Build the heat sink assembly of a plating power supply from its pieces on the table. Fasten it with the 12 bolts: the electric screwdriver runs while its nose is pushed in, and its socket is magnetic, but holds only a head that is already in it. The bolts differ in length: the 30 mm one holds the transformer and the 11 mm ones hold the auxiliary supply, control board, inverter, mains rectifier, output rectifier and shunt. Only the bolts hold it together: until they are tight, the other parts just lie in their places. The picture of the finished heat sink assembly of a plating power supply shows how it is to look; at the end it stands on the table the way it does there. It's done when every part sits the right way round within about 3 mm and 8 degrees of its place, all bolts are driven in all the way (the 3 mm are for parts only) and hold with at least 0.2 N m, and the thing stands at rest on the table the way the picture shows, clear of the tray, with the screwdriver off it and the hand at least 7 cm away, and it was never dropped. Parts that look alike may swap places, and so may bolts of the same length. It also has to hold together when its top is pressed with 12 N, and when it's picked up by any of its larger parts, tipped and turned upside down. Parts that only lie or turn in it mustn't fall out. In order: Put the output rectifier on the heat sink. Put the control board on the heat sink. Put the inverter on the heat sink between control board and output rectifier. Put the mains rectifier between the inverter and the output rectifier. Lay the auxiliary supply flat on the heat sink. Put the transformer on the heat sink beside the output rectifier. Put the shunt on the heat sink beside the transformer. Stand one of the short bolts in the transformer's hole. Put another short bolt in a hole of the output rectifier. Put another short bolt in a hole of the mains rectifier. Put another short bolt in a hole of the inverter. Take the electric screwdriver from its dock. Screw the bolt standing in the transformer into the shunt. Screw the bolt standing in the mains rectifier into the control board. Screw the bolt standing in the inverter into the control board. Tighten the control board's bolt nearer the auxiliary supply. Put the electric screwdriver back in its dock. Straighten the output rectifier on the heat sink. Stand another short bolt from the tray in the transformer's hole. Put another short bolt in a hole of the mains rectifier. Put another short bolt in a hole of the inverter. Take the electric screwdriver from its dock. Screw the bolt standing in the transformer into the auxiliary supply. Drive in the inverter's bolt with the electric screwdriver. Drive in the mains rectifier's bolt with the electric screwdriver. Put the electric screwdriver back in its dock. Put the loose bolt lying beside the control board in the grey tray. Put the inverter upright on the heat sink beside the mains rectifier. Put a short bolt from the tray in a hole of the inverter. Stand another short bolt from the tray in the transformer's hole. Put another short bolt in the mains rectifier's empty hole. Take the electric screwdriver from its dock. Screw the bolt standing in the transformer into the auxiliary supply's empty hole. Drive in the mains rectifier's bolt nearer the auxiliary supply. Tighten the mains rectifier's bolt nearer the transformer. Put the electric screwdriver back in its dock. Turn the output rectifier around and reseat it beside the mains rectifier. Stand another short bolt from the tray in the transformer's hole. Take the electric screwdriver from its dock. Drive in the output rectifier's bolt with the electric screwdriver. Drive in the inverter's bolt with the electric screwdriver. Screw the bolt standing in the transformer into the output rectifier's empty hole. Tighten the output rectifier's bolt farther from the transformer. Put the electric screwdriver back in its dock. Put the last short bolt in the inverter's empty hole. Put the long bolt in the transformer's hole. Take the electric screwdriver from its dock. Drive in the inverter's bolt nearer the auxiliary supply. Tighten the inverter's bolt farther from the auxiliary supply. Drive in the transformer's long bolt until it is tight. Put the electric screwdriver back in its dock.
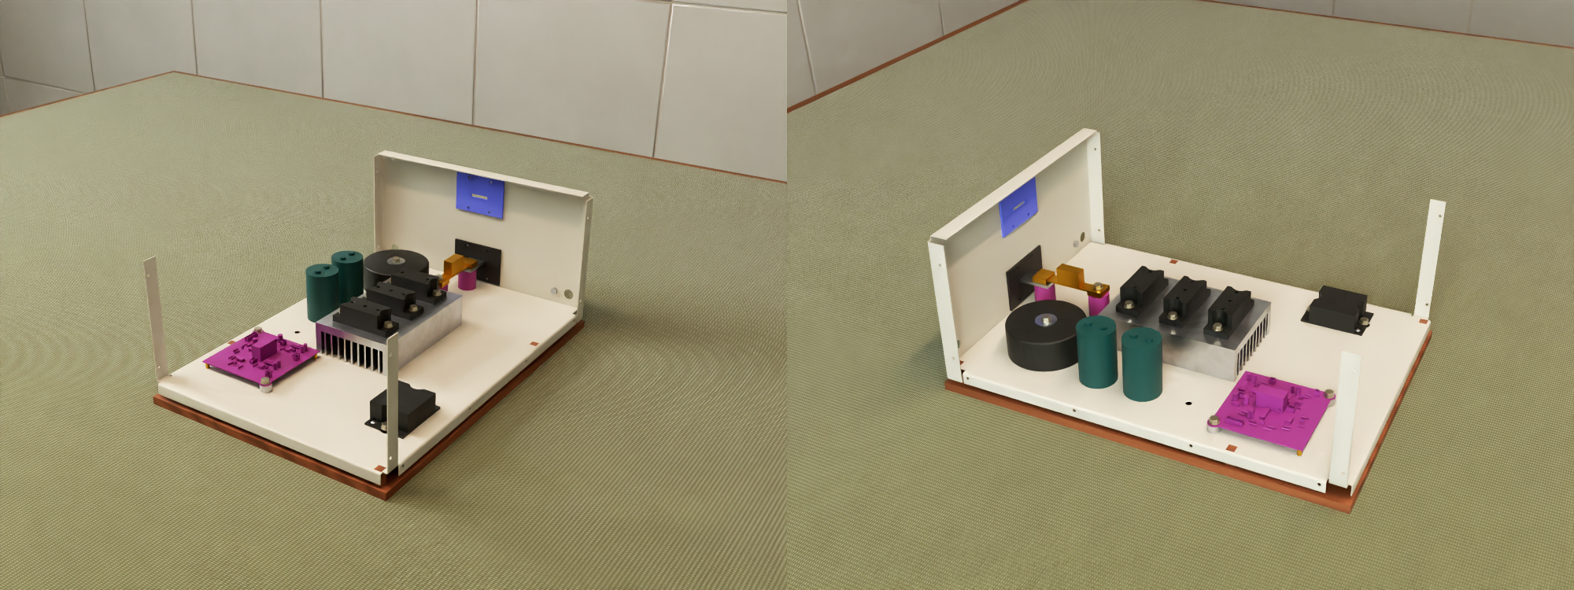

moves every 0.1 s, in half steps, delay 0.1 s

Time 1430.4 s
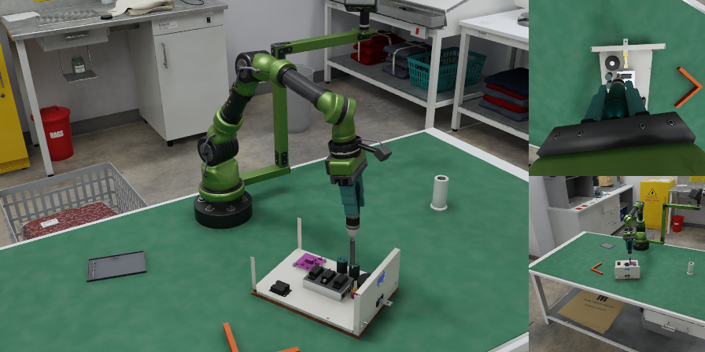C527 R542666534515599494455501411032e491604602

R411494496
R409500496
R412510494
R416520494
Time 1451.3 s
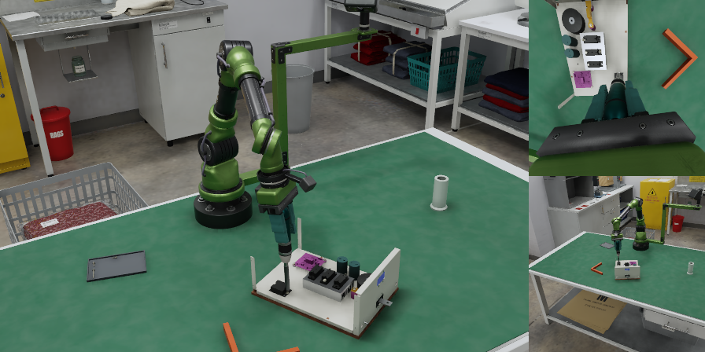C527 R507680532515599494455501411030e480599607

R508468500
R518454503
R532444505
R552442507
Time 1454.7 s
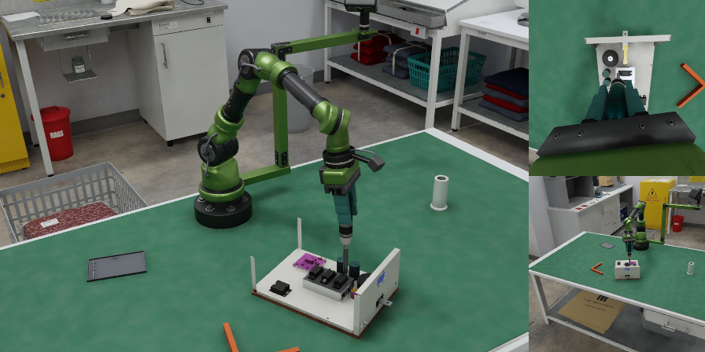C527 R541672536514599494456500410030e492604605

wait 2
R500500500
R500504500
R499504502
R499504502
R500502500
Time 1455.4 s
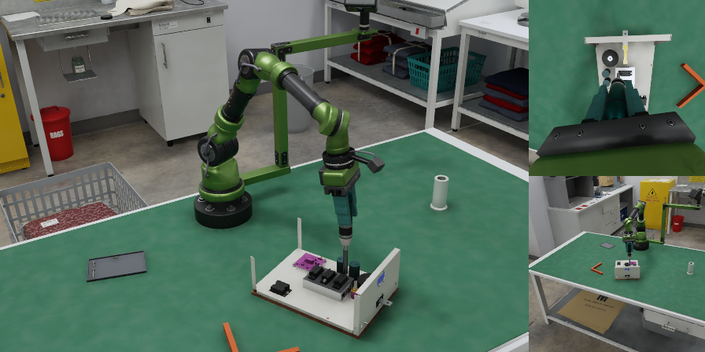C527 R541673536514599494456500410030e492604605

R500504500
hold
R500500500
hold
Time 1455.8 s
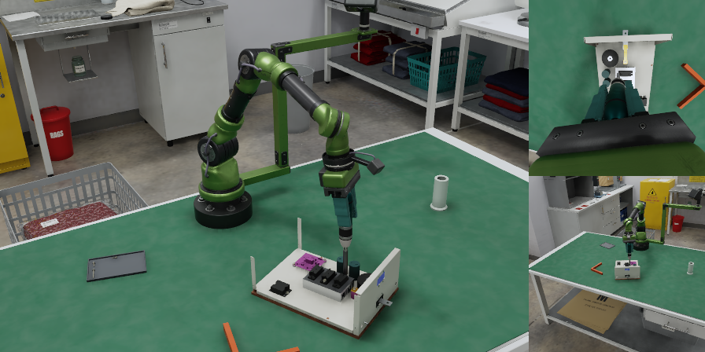C527 R541674536514599494456500410030e492604605

hold
hold
hold
hold
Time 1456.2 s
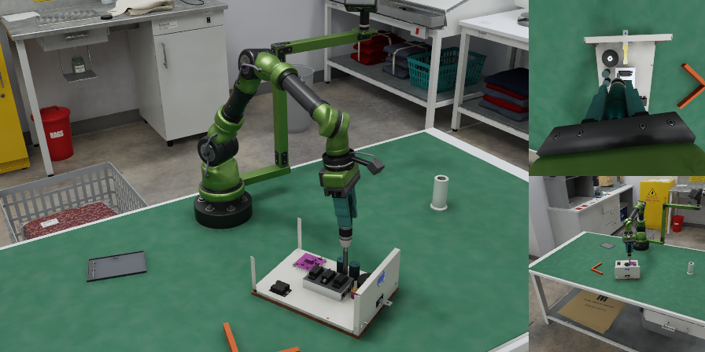C527 R541674536514599494456500410030e493604605

hold
R499500498
R499502498
R499502496
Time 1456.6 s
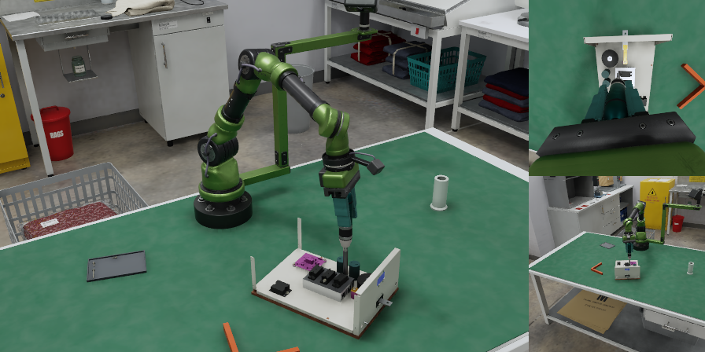C527 R541674536514599494456500410030e493604605

R497502495
R497502495
hold
hold
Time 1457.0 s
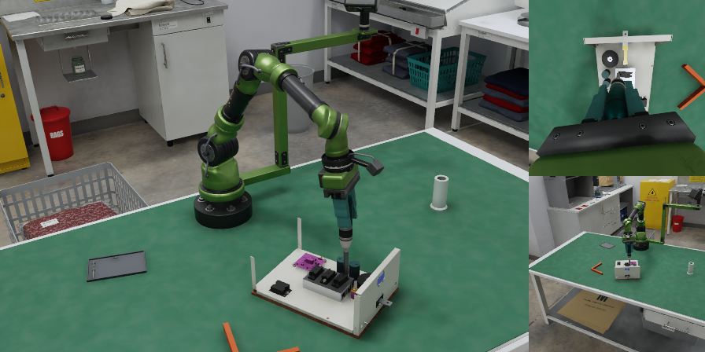C527 R541674535515599495456501410030e493604604

hold
hold
hold
hold
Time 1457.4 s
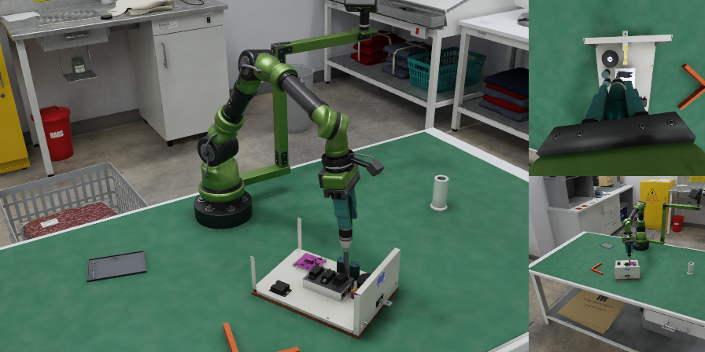C527 R541674535515599495456502410030e493604604

hold
R497504497
R495502496
R493502496
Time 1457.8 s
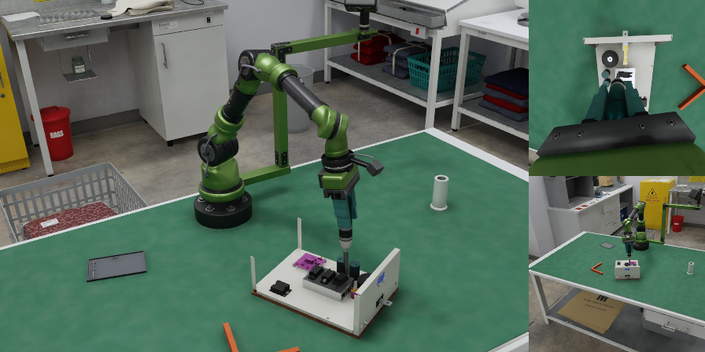C527 R541674535515599495456502410030e493604604

R493502496
hold
hold
hold
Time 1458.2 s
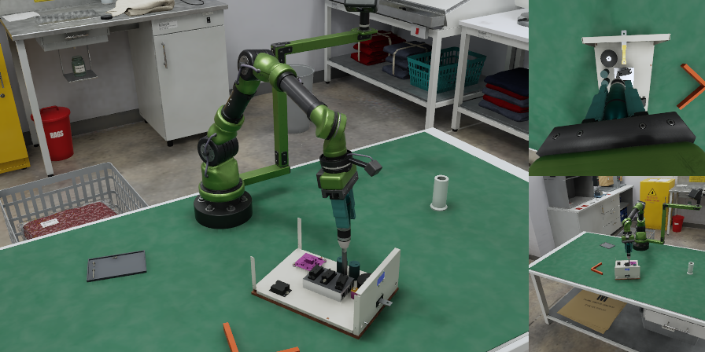C527 R540674535515599494456501410030e492604604

hold
R501502498499500502500
hold
R501502498
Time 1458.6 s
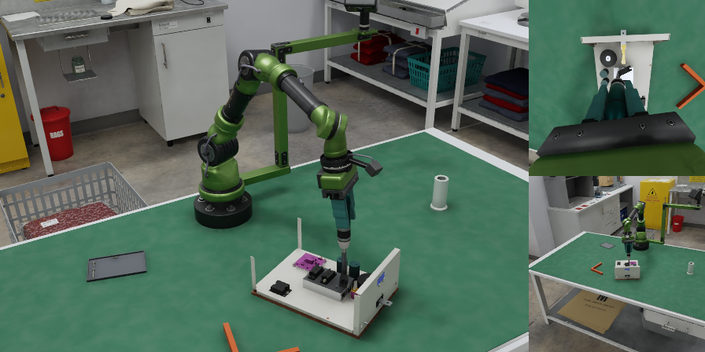C527 R540674535514599494456501410030e492604604

hold
hold
R502504501
R504504501
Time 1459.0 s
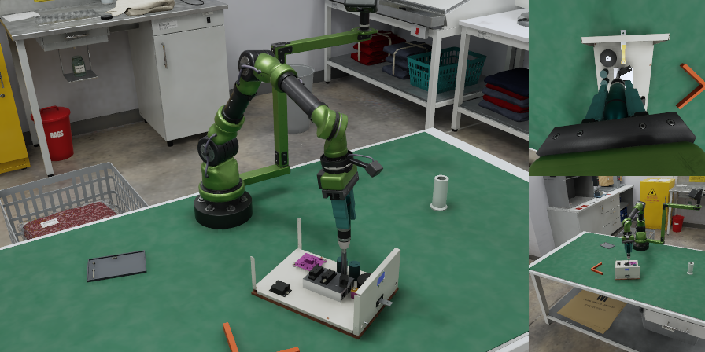C527 R540674535514599495456501410030e493604604

R506502502
R506502502
hold
hold
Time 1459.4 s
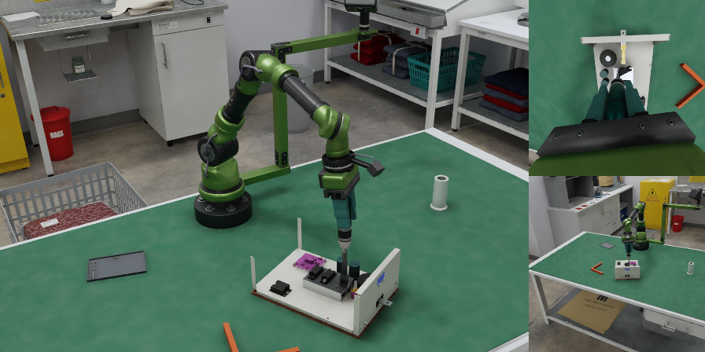C527 R540674535513599494456500410030e493605604

hold
hold
hold
hold
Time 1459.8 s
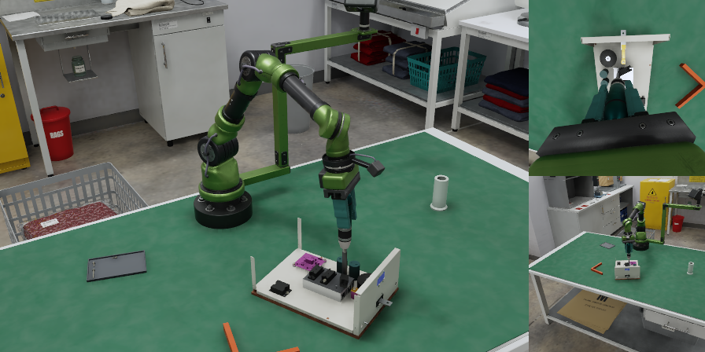C527 R540674535513599494456500410030e493605604

hold
R504504501
hold
R505506504
R505508504
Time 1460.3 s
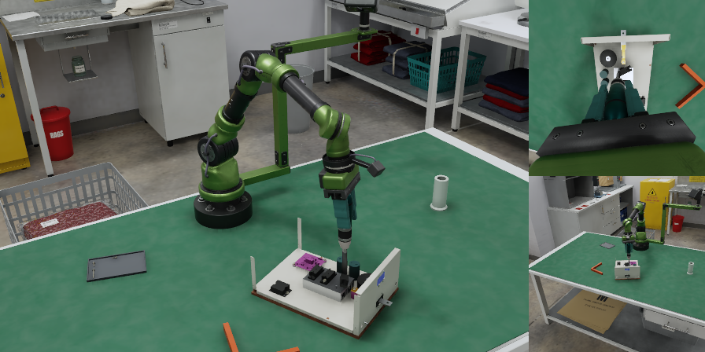C527 R540675535513599494456500410030e493605604

R505508504
hold
hold
hold
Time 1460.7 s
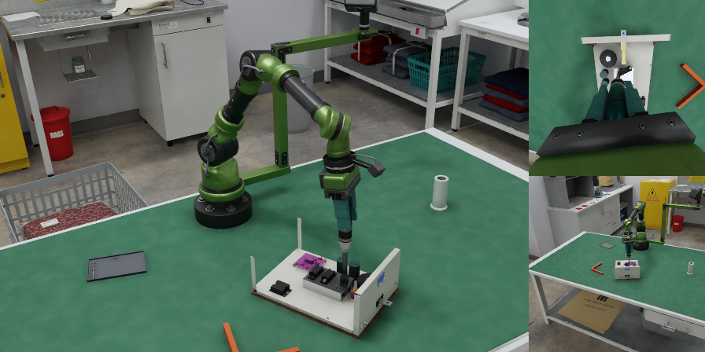C527 R541675535512599493456500410030e493605604

R505504504
R503502503
R503500503
hold
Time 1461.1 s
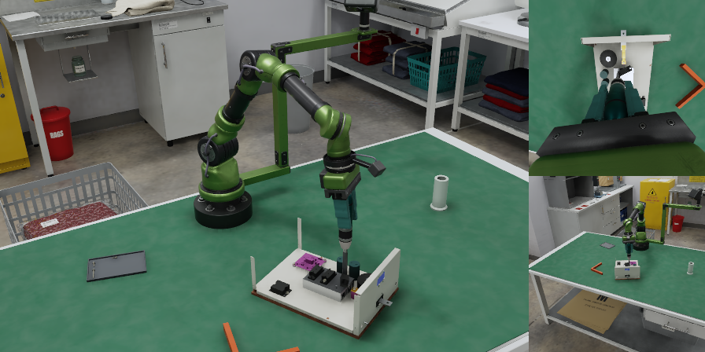C527 R541675535512599493456499410030e493604604

hold
hold
hold
hold
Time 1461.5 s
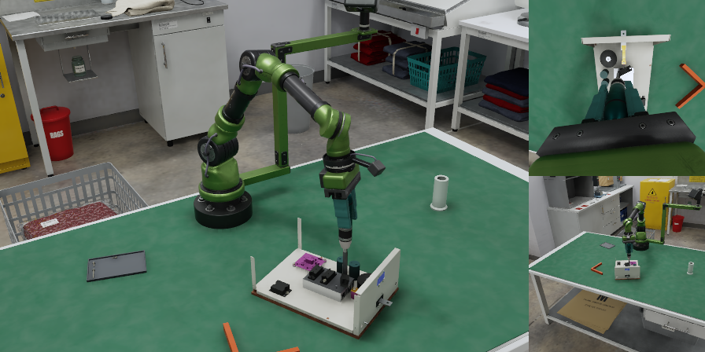C527 R541675535513599493456500410030e493604604

R503506503
R505510504
R505512504
R505514504
hold
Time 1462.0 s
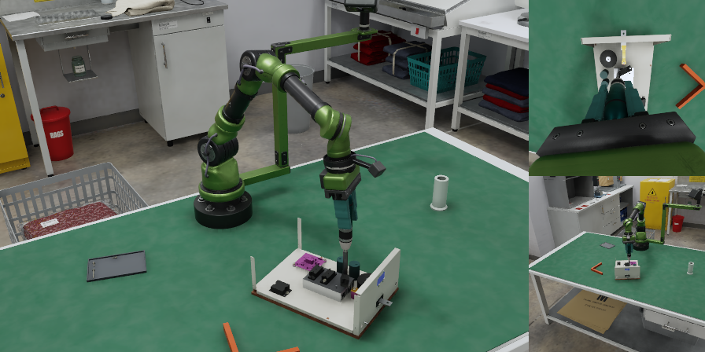C527 R541675535512599493456499410030e493605604

hold
hold
hold
hold
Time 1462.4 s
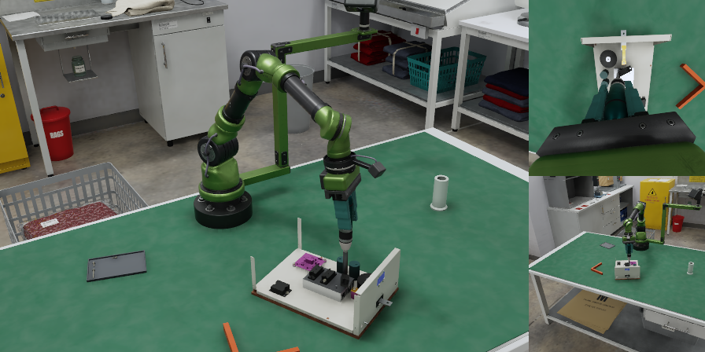C527 R541675535512599493456499410030e493605604

hold
hold
hold
hold
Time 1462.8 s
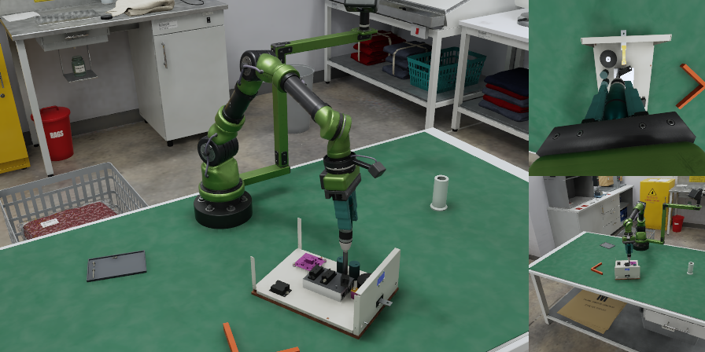C527 R541675535512599493456499410030e493605604

hold
hold
hold
hold
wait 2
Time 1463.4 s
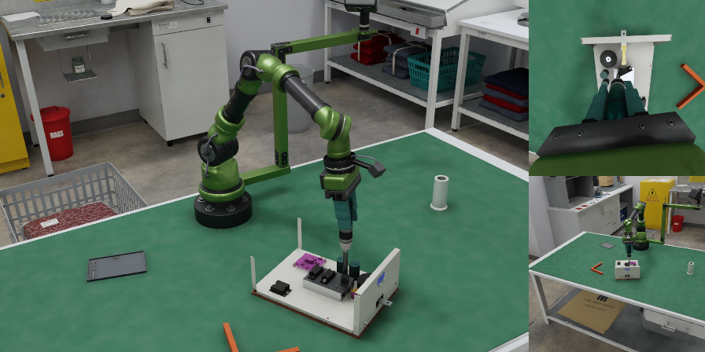C527 R541675535513599493456499410030e493605604

hold
R505508504
R503504503
hold
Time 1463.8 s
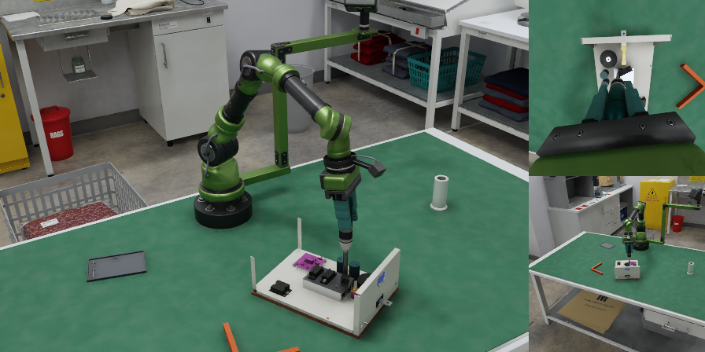C527 R541675535512599493456499410030e493605604

hold
hold
hold
hold
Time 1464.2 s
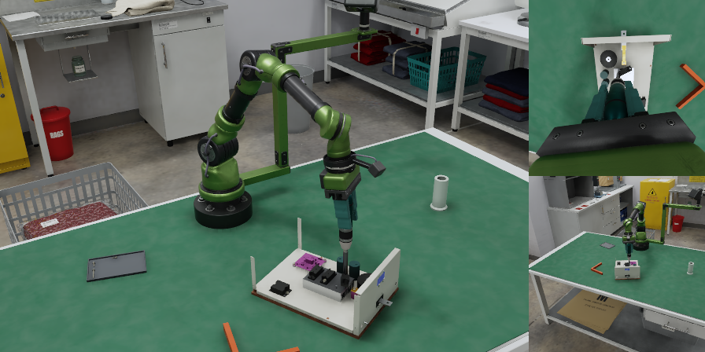C527 R541675535513599493456499410030e493605604

R503506503
R503502503
R503498503
hold
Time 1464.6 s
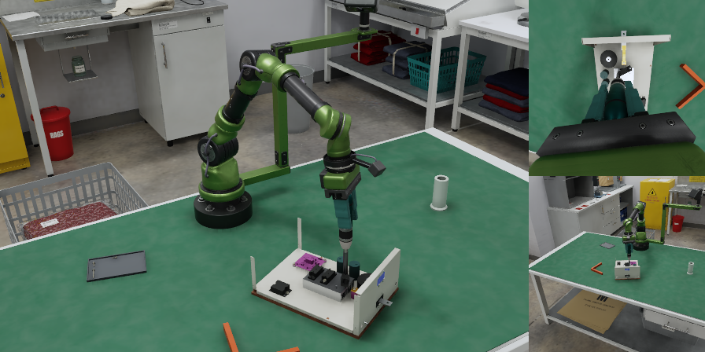C527 R541675535513599493456499410030e493604605

hold
R503504503
hold
hold
hold
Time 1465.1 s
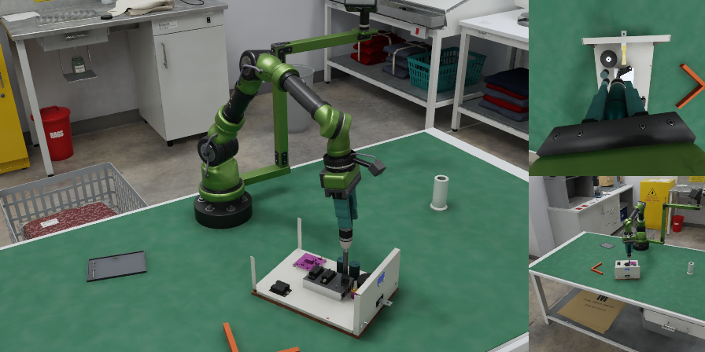C527 R541675535513599493456499410030e493604605

hold
hold
Re507502504
hold
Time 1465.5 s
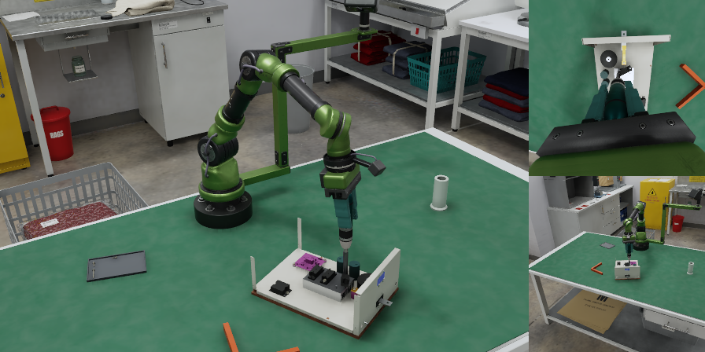C527 R541675535513599493456500410030e493604605

hold
hold
hold
hold
hold
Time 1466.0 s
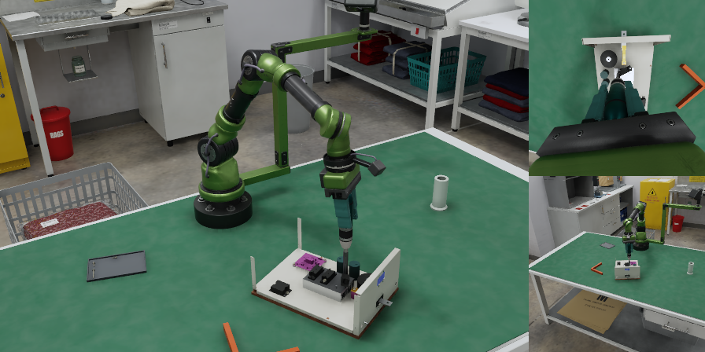C527 R541675535513599493456500410030e494605605

hold
hold
hold
hold
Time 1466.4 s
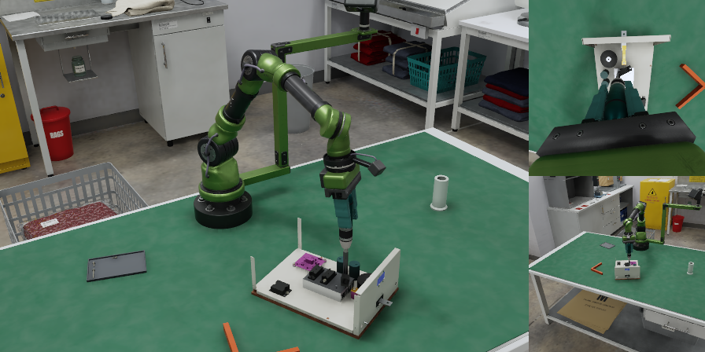C527 R541675535513599493456500410030e494605605

hold
hold
hold
hold
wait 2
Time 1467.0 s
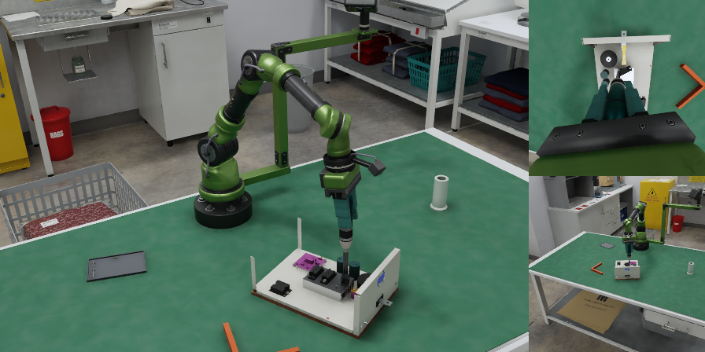C527 R541675535513599493456500410030e494605605

hold
hold
hold
hold
